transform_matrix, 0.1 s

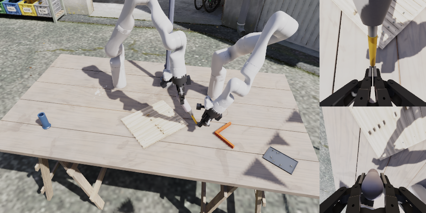R 399 126 226, 10 18 -98, -97 -21 -13, 35. L 400 247 58, 0 -45 -89, -100 0 0, 2. Camera 1323 159 1017, -72 -12 -68, -16 99 0
right matrix: 0.231 -0.968 0.098 0.399 -0.961 -0.212 0.176 0.126 -0.149 -0.134 -0.980 0.226; gripper: 0.035
left matrix: -0.003 -1.000 -0.003 0.400 -0.892 0.004 -0.451 0.247 0.451 0.001 -0.892 0.058; gripper: 0.002

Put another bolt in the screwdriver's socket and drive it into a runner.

right matrix: 0.231 -0.968 0.098 0.399 -0.961 -0.212 0.179 0.126 -0.152 -0.136 -0.979 0.227; gripper: 0.025
left matrix: -0.004 -1.000 -0.002 0.401 -0.892 0.004 -0.452 0.246 0.452 0.000 -0.892 0.062; gripper: 0.000
